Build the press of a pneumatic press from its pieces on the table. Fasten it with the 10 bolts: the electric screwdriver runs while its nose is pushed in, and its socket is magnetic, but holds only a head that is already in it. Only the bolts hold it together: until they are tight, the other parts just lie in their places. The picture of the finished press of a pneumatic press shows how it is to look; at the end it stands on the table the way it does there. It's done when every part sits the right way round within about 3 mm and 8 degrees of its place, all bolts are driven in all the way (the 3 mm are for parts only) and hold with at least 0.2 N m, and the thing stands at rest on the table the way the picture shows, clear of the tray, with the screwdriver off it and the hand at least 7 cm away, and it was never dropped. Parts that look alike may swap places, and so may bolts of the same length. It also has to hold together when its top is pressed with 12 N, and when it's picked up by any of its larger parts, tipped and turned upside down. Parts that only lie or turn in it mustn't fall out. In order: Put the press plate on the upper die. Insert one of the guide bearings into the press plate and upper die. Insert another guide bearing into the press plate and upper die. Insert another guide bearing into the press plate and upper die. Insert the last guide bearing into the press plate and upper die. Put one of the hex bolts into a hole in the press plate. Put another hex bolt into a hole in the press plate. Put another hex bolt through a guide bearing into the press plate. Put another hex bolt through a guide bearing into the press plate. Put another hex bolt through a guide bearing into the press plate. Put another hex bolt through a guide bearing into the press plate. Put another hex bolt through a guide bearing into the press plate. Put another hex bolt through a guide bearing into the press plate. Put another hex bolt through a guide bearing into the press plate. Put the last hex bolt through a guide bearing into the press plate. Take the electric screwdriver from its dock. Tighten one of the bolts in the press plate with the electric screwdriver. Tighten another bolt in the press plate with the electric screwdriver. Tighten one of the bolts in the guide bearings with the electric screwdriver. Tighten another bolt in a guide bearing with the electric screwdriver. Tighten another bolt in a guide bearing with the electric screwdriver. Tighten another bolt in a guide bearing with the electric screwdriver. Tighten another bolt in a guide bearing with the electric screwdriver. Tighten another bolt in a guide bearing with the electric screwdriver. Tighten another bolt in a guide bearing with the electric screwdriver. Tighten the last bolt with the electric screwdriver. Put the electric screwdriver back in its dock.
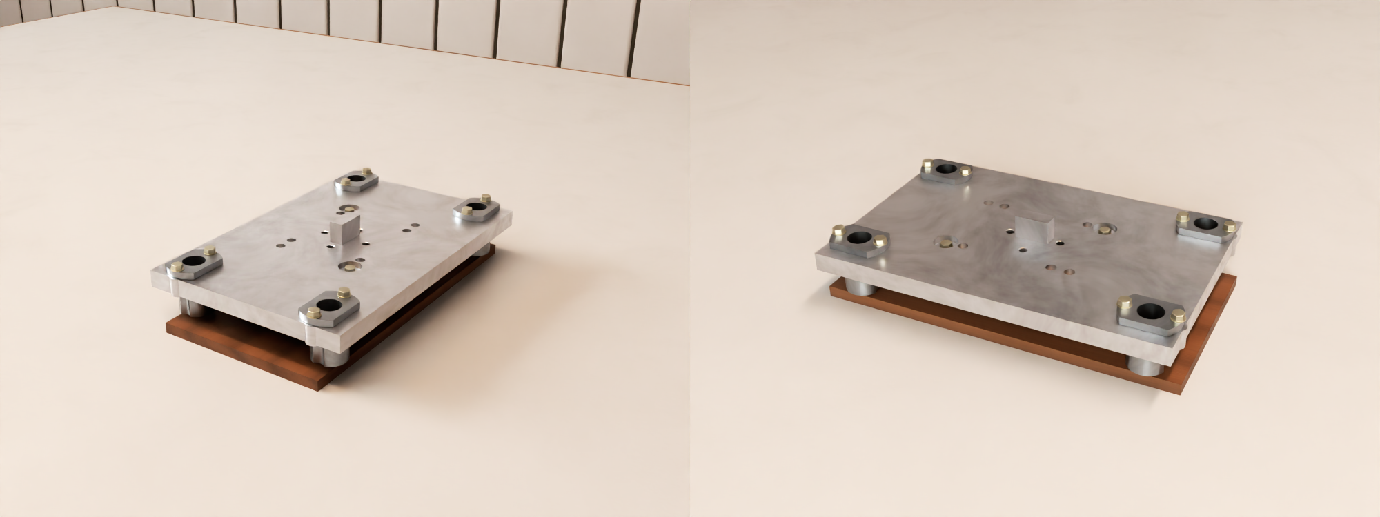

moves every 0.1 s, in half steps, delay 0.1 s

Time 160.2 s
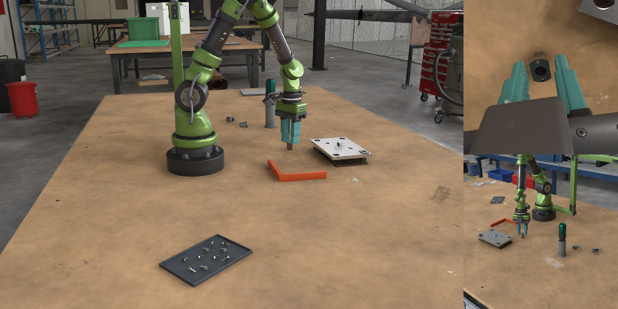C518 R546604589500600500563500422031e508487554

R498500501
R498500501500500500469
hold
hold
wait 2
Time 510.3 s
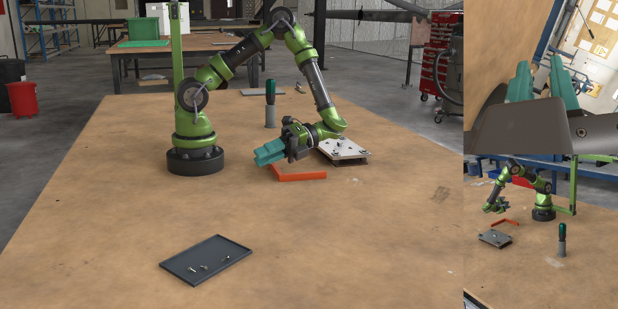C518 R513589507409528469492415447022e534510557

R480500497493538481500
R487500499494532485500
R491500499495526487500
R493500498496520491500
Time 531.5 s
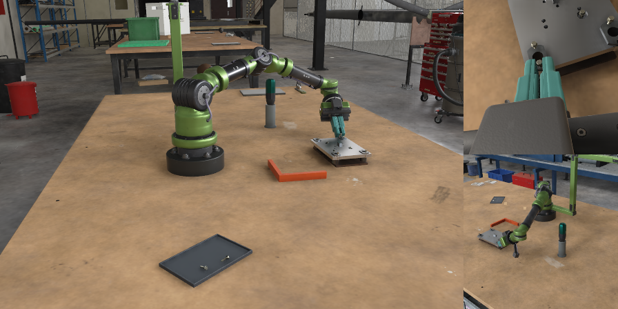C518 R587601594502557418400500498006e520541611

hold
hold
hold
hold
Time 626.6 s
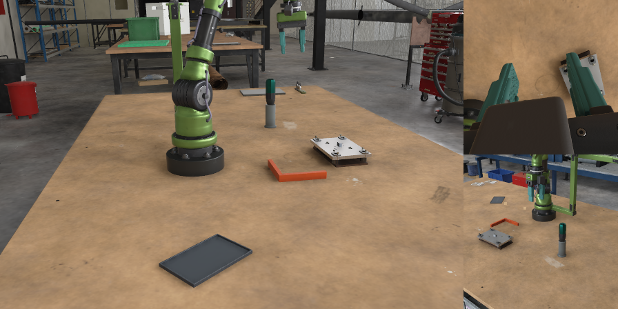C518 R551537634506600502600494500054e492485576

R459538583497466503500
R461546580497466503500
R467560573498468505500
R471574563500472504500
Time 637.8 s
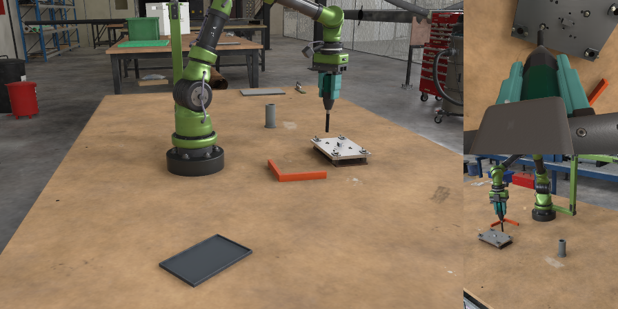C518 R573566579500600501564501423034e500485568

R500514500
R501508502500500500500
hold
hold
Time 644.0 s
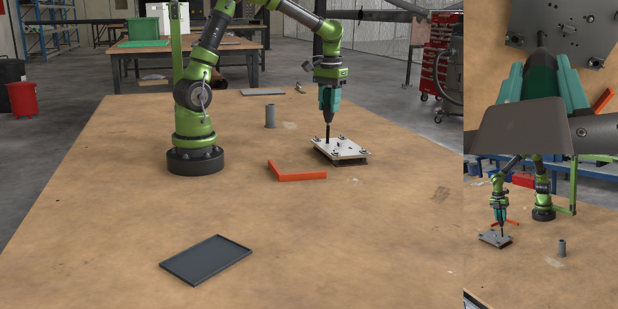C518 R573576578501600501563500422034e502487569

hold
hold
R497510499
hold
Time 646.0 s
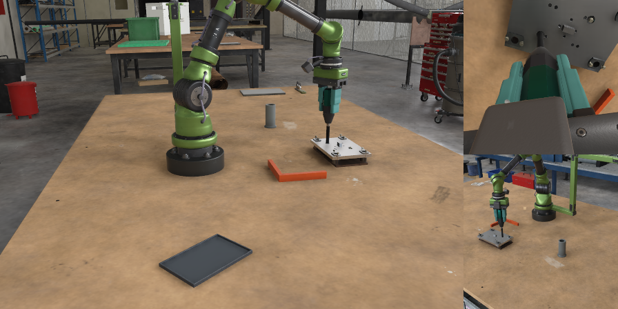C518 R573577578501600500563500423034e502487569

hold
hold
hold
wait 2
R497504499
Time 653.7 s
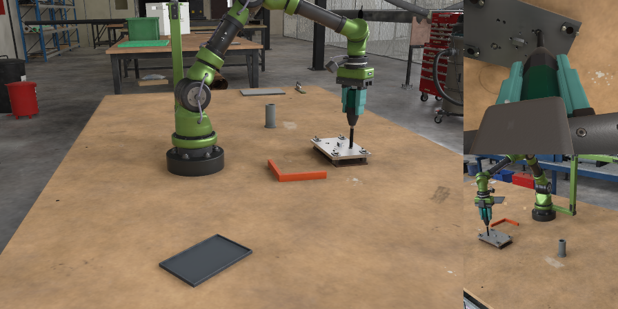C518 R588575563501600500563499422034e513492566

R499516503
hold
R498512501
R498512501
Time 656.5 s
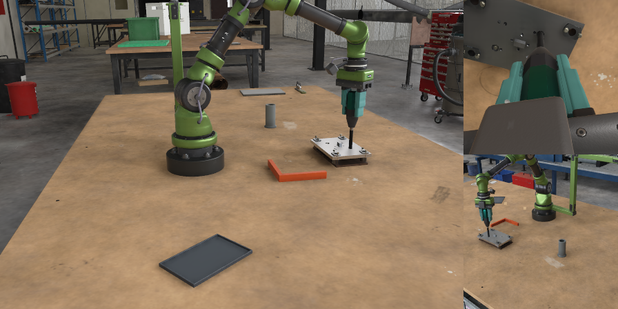C518 R588576564501600500563500422034e514492566

hold
R497510499
R497512499
hold
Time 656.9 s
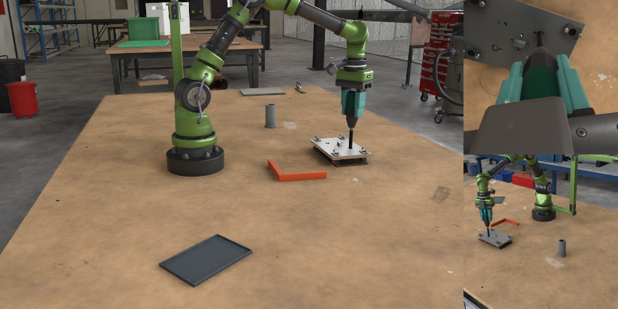C518 R588576563501600501563500422034e514492566

hold
hold
hold
hold
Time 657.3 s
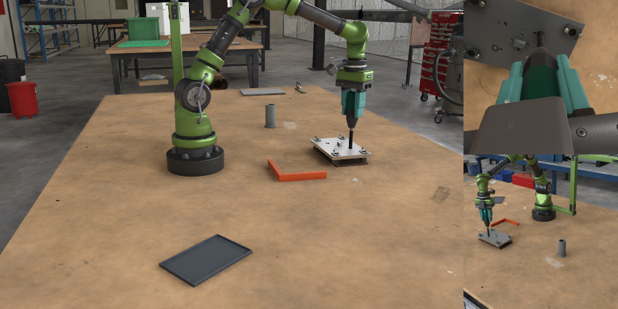C518 R588577563501600501563500422034e514492566

hold
hold
hold
hold
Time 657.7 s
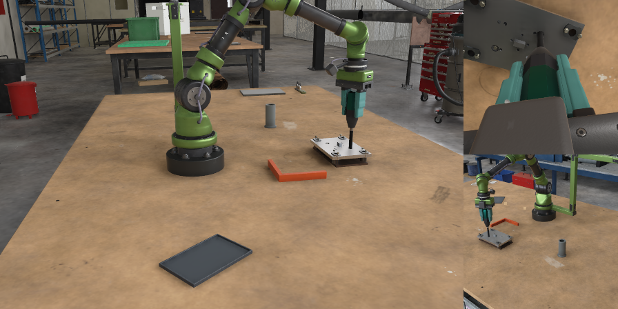C518 R588577563501600501563500422034e514492566

hold
hold
R498498501
R501478502
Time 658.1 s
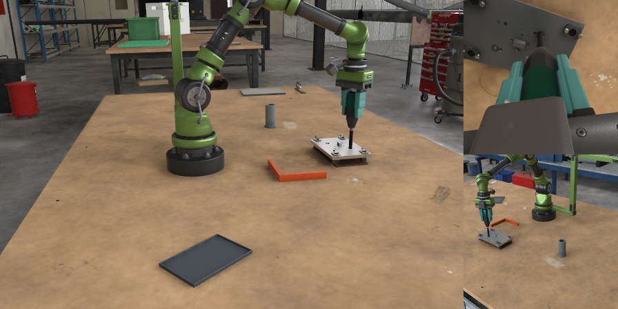C518 R588576563501600501563500422034e514492566

R503476503
R503484501
hold
hold
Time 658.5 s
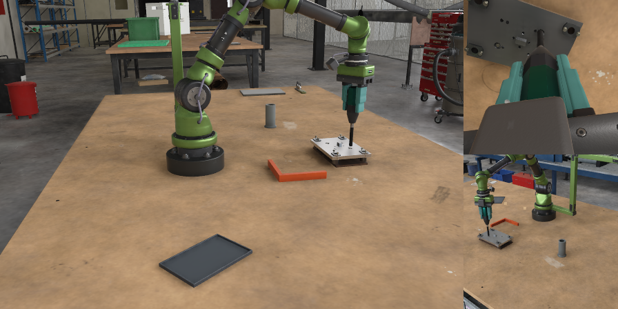C518 R588573564500600500563500422034e513492566

hold
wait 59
R501494502
R501490502
R502486499
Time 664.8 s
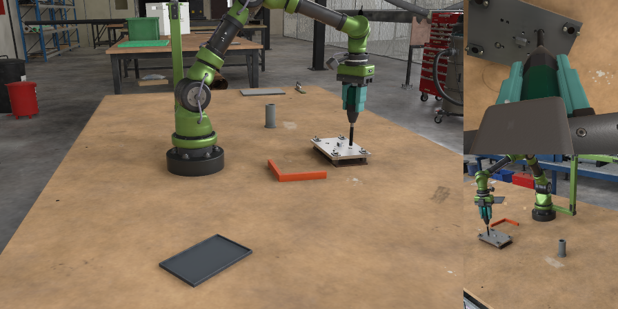C518 R588572564500600500563500422034e513492566

R503484492
R510486483
R519492473
R521498472
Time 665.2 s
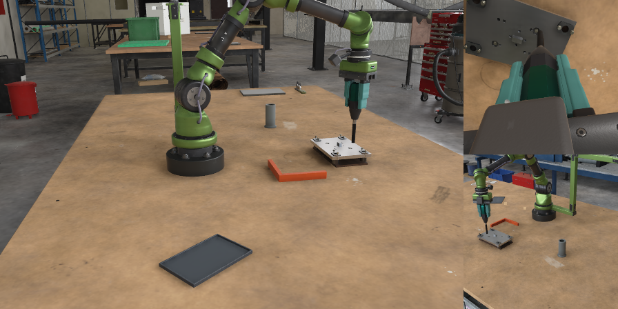C518 R589570562500600501563500422034e514492565

R519498477
R515500483
R510500487
R507502491
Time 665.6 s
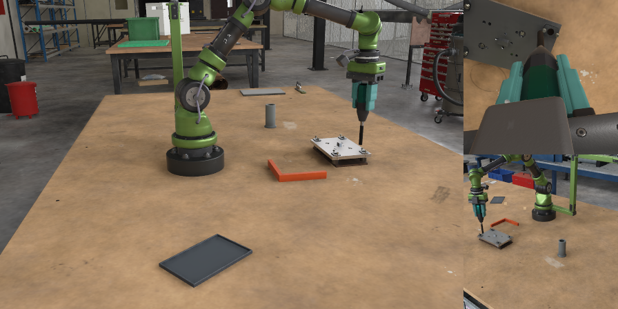C518 R594570557500600501563500422034e517494564

R503506492
R500506496
R500502500
R501500502
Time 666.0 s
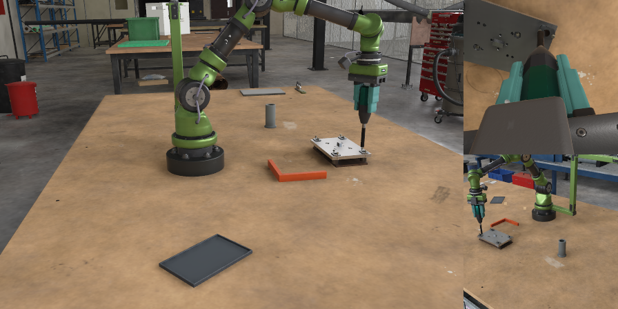C518 R594571555500600500563500422034e519495563

R501502502
R500504500
R500504500
R500506500
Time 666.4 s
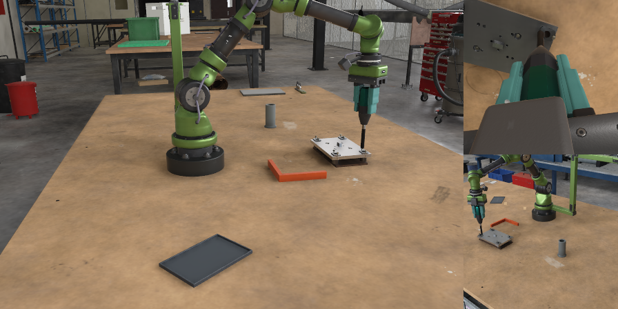C518 R594572556500600500563500422034e519495563

R500508500
R500510500500500500500e504504509
R498512501
R496514501
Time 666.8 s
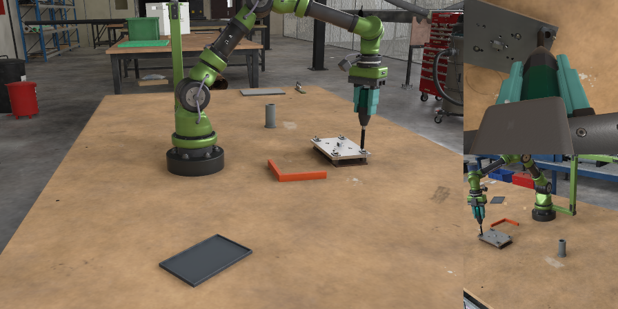C518 R594573556500600501563501422034e519496564

hold
R498512501
hold
R496512501
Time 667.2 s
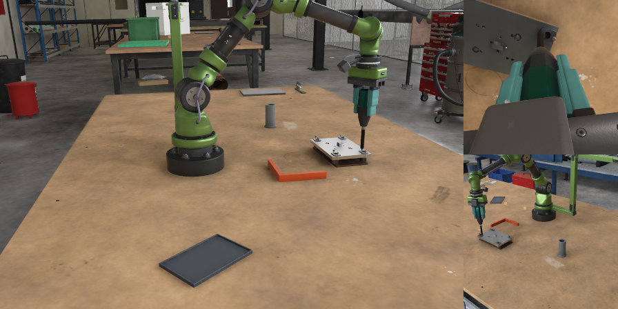C518 R594574556501600501563500422034e519496564

R496512501500500500500
hold
hold
R498512501
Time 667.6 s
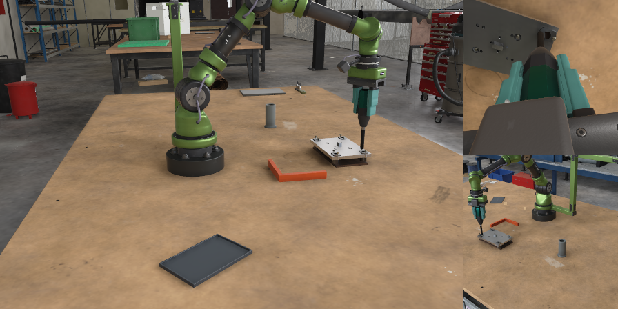C518 R594574556501600500563500422034e519495564

hold
hold
hold
hold
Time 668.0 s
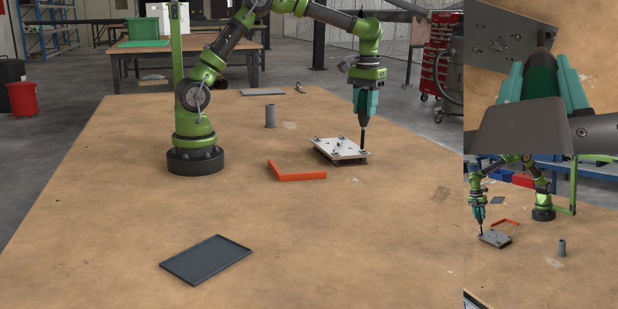C518 R594574556501600501563500422034e519496565

R498512501
hold
hold
hold
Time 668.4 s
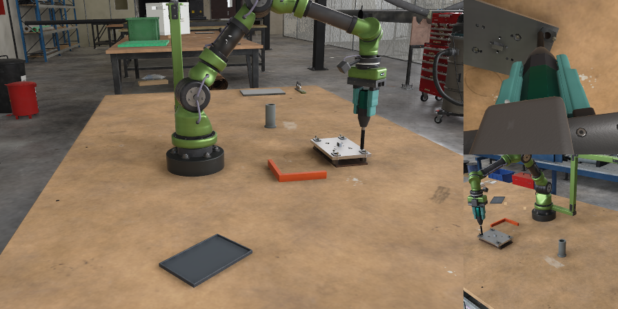C518 R594574556501600501563500422034e519496565

hold
hold
hold
hold
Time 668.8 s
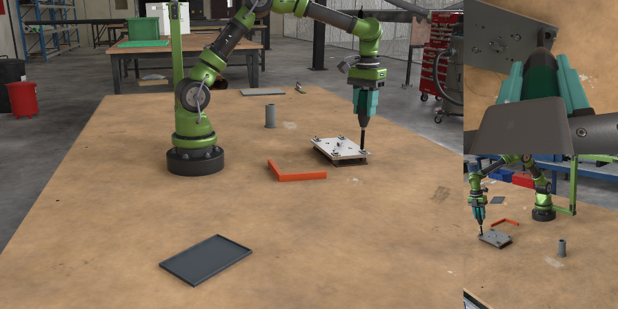C518 R594574556501600501563500422034e519496565

hold
hold
hold
hold
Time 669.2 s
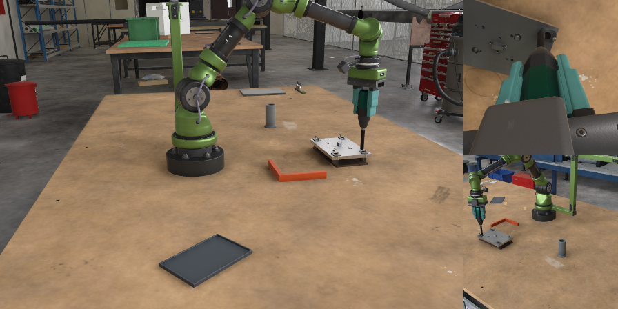C518 R594574556501600501563500422034e519496565

R499510503
R497512503
R496512501
hold
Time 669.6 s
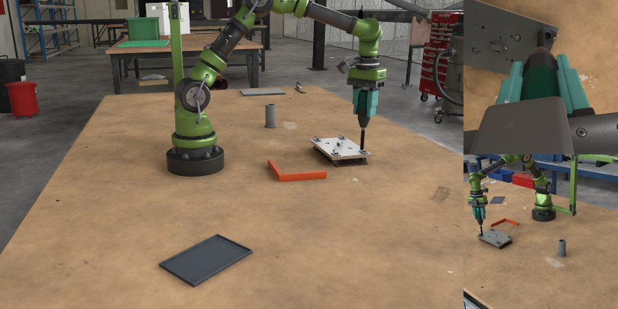C518 R594574556501600500563499422034e519496565

hold
hold
R496512501
hold
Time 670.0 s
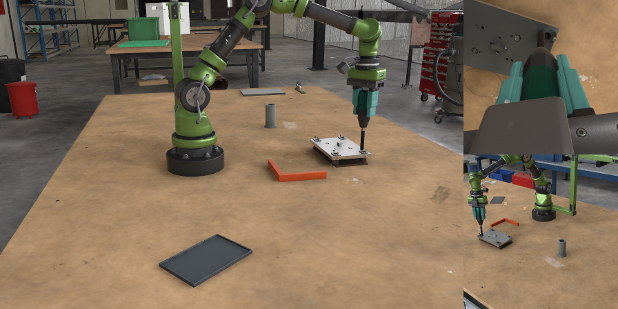C518 R594575556501600500563499422034e519496565

hold
hold
hold
hold
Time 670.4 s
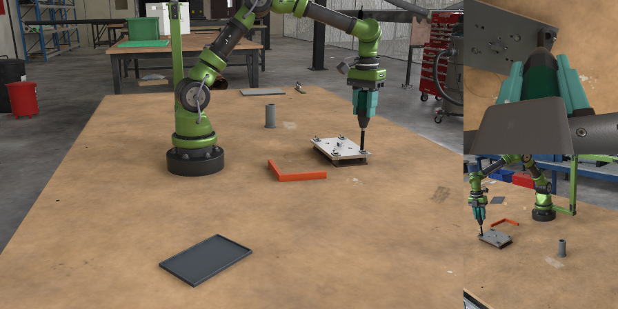C518 R594575556501600500563499422034e519496565

hold
hold
hold
hold
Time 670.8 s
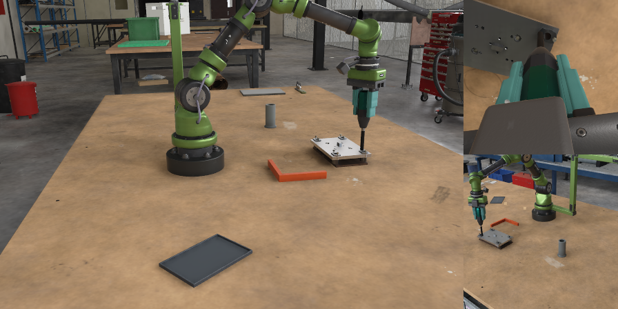C518 R594575556501600500563499422034e519496565

hold
hold
hold
R499502503
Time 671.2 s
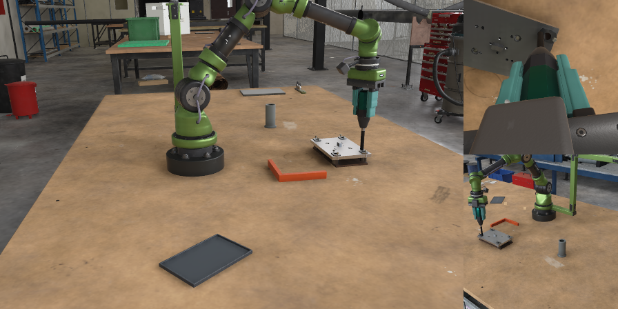C518 R594575556502600500563499422034e519496565

R503482501
R505472502
R504478500
hold
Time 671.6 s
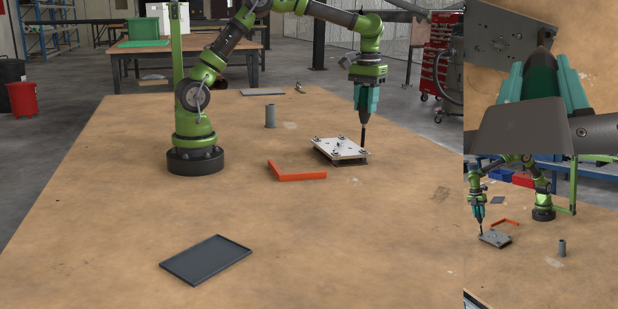C518 R595571556501600501563500422034e519496564

hold
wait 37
R502494499
R502492495
R502492484
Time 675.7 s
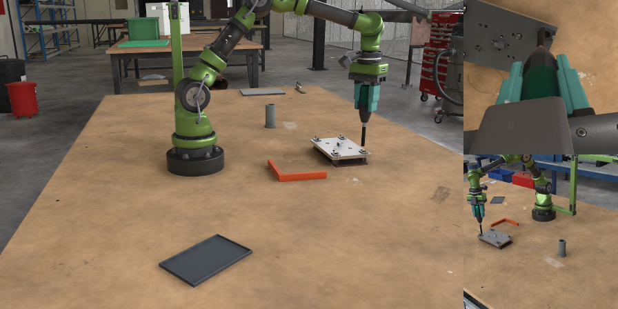C518 R595570556501600501563500422034e519496564

R502494478
R500498478
R499502481
R499502486
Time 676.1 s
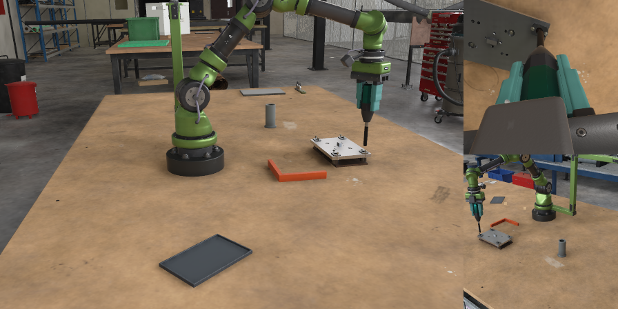C518 R595570552501600501563500422034e519496563

R500502489
R500506496
R500508500
R500504500
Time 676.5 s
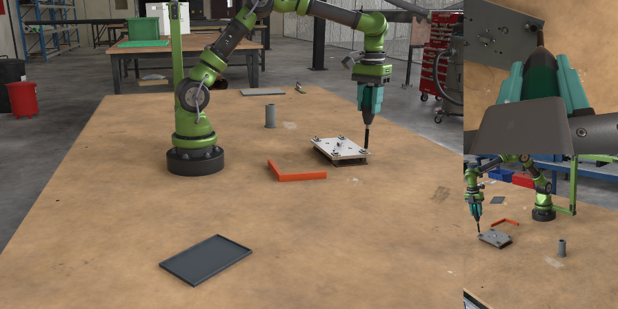C518 R595571550501600501563500422034e520496562

R500502500
hold
R500502500
R500504500
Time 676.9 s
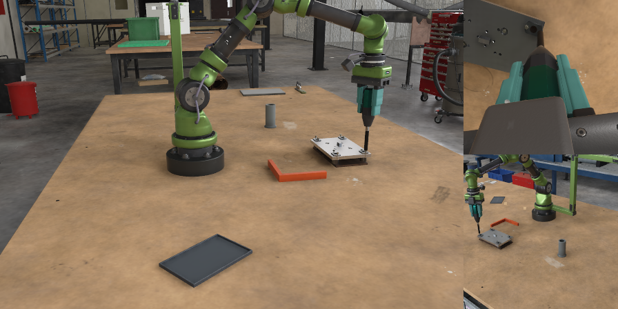C518 R595572550501600501563500422034e520496562

R498506501
R498510501
R498510501
R498512501
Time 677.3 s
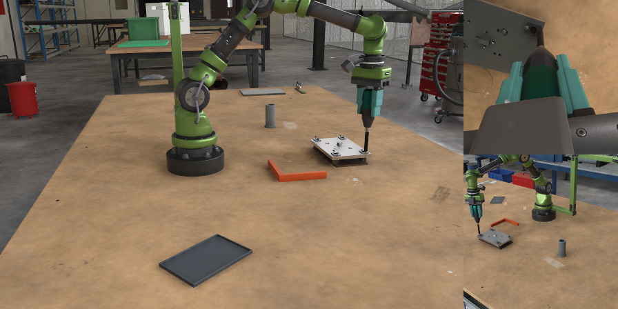C518 R595573550501600500563500422034e520496562

R498514501
hold
hold
R499512498
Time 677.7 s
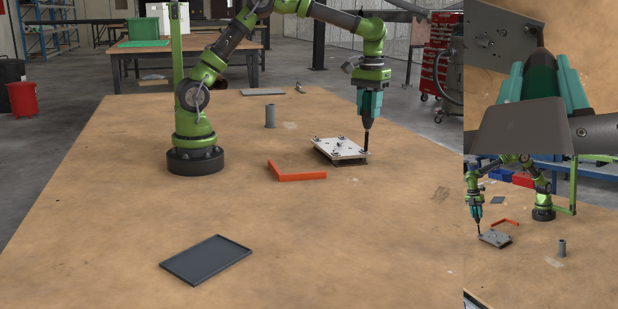C518 R595574550501600501563500422034e520496562

hold
hold
hold
hold
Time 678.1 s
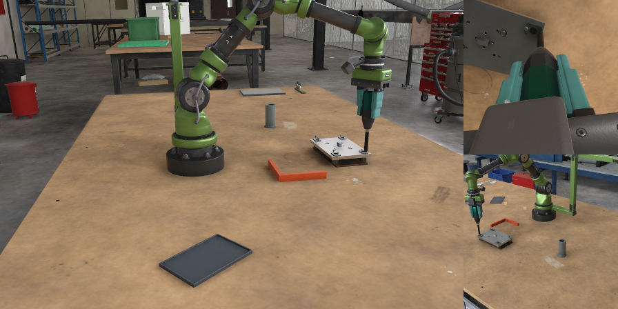C518 R595574550501600501563500422034e520496562

hold
hold
hold
hold
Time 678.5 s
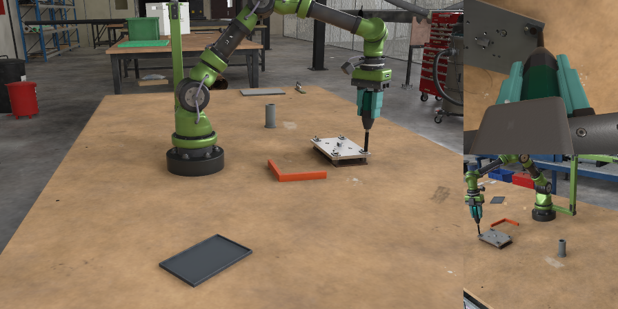C518 R595574550501600501563500422034e520496562

hold
hold
R498510501
hold
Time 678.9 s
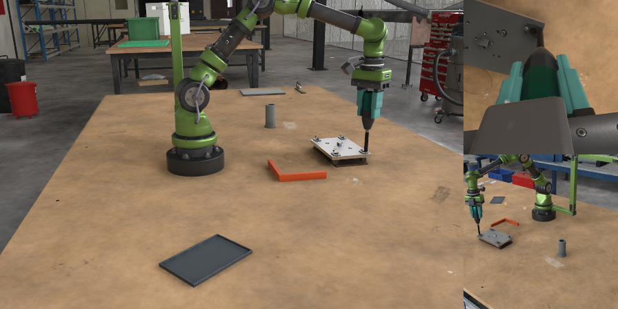C518 R595574550501600501563500422034e520496562

R498510501
hold
R497512499
hold
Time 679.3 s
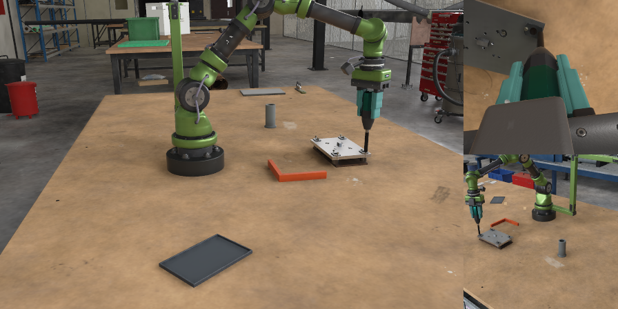C518 R595574550501600501563500422034e520496562

R498512501
hold
hold
hold
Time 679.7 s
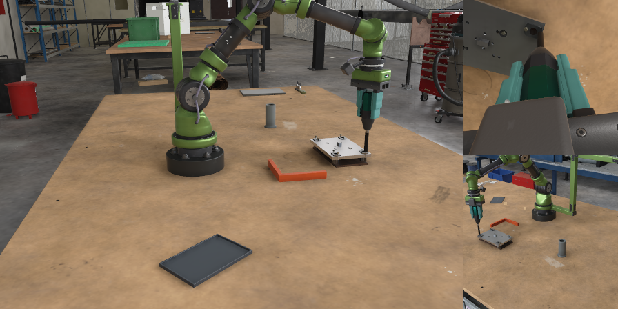C518 R595574550501600501563500422034e520496562

hold
R497512499
hold
hold
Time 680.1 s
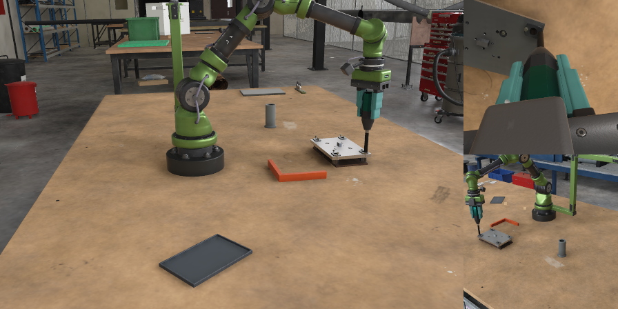C518 R595575550501600501563500422034e520496562

R498512501
hold
hold
hold
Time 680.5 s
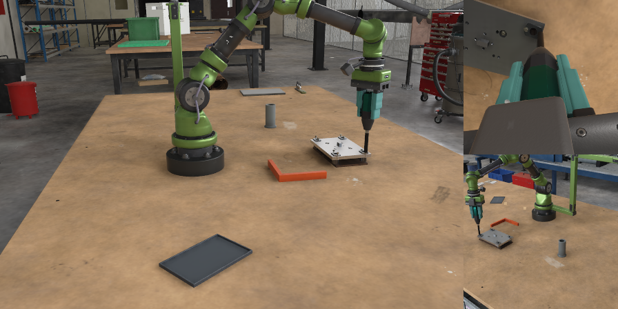C518 R595575550501600501563500422034e520496562

hold
hold
hold
hold
